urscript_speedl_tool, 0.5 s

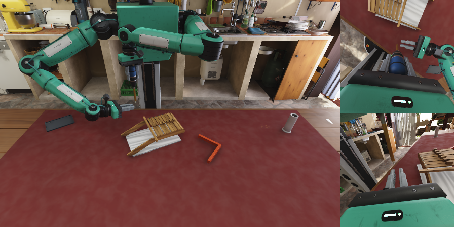R -216 581 840, 83 19 52, 53 1 -85, 12. L -191 405 861, -1 100 0, -86 -1 -52, 36. Base. Camera 700, 0 60 80, 100 -1 0

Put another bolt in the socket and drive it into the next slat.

speedl(in_tool([0.035, 0.155, 0.109, -0.07, -0.45, 0.05]), a=5) # right
rq_move(186) # right
speedl(in_tool([0.111, -0.119, 0.001, 0.00, 0.00, 0.00]), a=5) # left
rq_move(194) # left
set_base([0.000, 0.000, 0.000])
